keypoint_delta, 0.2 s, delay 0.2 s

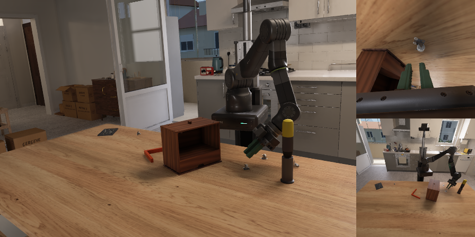R 253 434 1144, -72 70 6, 22 30 -93, 14. Base. Camera 503, -2 23 97, 100 7 0

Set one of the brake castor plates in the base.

R485487491522517514534526522
